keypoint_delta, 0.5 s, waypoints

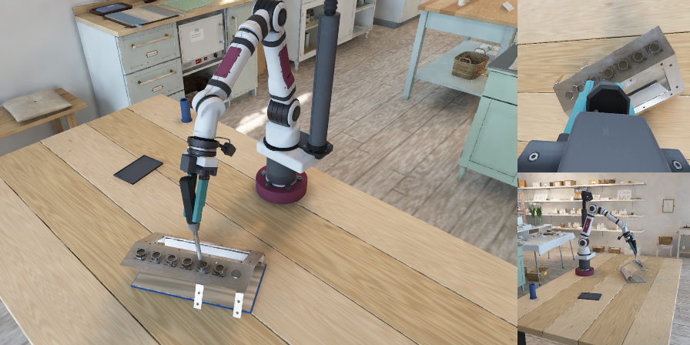R -151 618 688, -18 88 -44, -66 22 72, 28. Camera 850, 0 59 81, 100 0 0

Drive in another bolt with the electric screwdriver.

R507496481478513535514498495
